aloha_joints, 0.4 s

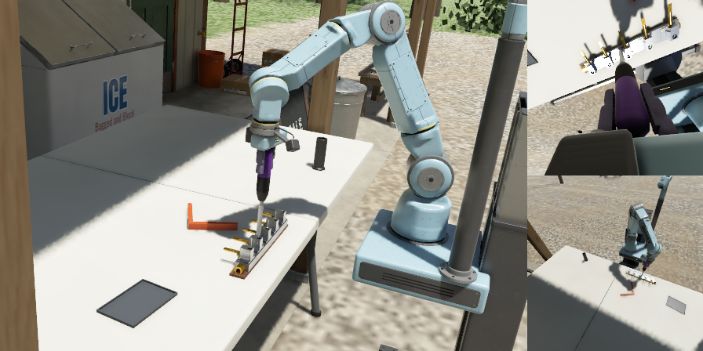R joints -10 22 34 107 -33 65 45, 429 270 227, 1 0 -100, -19 -98 0, 32. Torso joints 457. Base. Camera -20 1524 720, 31 -88 -36, -93 -36 9
[-0.182, 0.390, 0.588, 1.861, -0.581, 1.129, 0.779, 0.45, 0.457, 0.000, 0.000, 0.000]

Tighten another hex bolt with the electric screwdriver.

[-0.180, 0.393, 0.584, 1.869, -0.581, 1.117, 0.782, 0.00, 0.457, 0.000, 0.000, 0.000]
